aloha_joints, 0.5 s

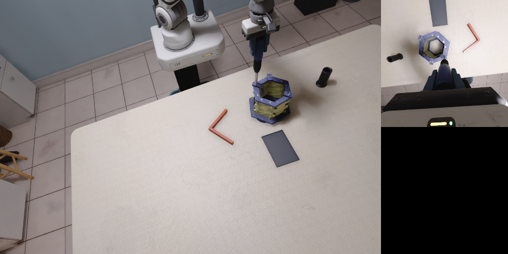R joints -34 12 109 -2 58 34, 449 251 328, 4 0 -100, 1 -100 0, 34. Torso joints 515. Base. Camera 1062 -42 937, -53 -2 -85, 23 96 -17
[-0.585, 0.212, 1.894, -0.029, 1.009, 0.591, 0.31, 0.515, 0.000, 0.000, 0.000]

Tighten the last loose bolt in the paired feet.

[-0.585, 0.214, 1.897, -0.031, 1.005, 0.593, 0.18, 0.515, 0.000, 0.000, 0.000]
